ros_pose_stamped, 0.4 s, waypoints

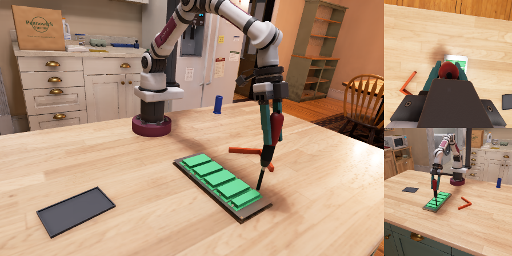R 559 49 195, 34 0 -94, 2 -100 0, 34. Camera 863 -447 431, -73 56 -39, 58 81 9
pose: {position: {x: 0.5591, y: 0.0490, z: 0.1952}, orientation: {x: -0.985, y: -0.009, z: -0.170, w: 0.001}}
gripper: {position: 0.0345}

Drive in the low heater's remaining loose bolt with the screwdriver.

pose: {position: {x: 0.5647, y: -0.0096, z: 0.1997}, orientation: {x: -0.985, y: -0.010, z: -0.171, w: 0.000}}
gripper: {position: 0.0000}
